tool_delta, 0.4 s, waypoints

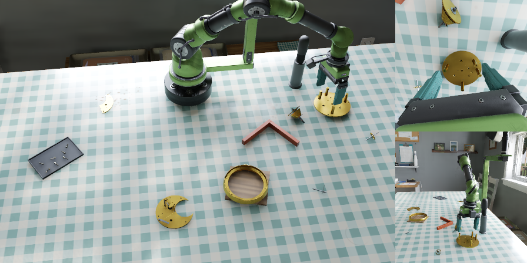R 438 1141 1147, 1 100 -7, -36 7 93, 94. Camera 1974, 0 76 65, 100 0 0

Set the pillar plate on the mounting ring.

R502497546
